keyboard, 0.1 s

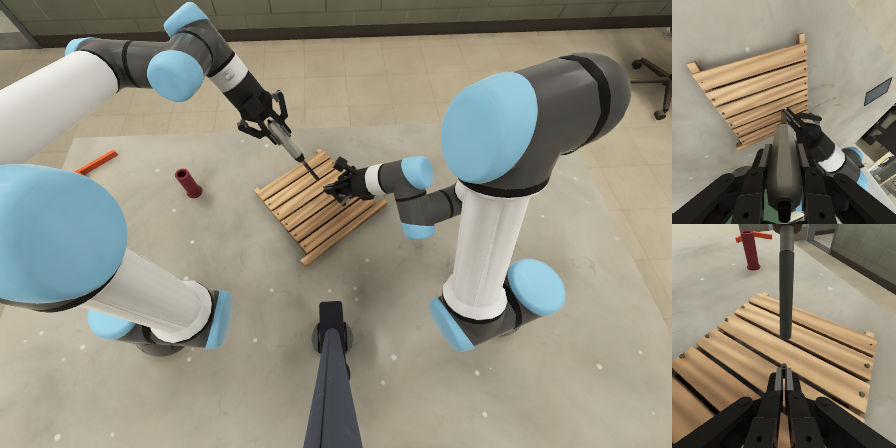R -11 769 501, -72 64 26, 33 0 94, 2. L -141 593 550, 50 85 -18, 80 -38 46, 27. Camera 844, 0 89 45, 100 0 0

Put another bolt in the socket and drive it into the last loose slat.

R> d1 r1 x2 L> d1 f3 s1 x10
